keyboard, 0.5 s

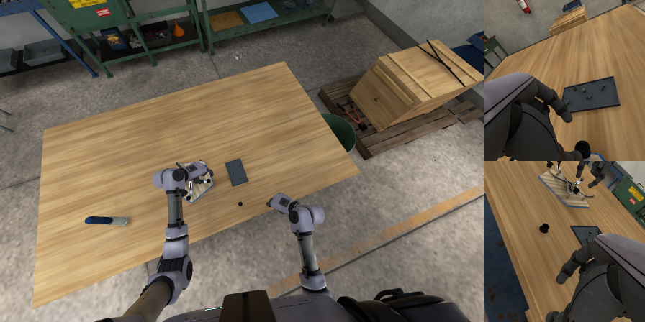R 162 828 76, 0 100 0, -84 0 54, 21, tips 15 21 125, 23 71 126, 5 44 74, -11 40 66, -27 38 60. L -178 787 215, 19 98 -5, -71 10 -70, 22, tips 15 -20 124, 23 -72 126, 5 -44 74, -11 -40 66, -27 -38 59. Base. Camera 890, 0 93 36, 100 0 0

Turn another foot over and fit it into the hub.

L> r28 w1 k10 q11 l13 z4 thumb 0 1 0 index 0 -2 0
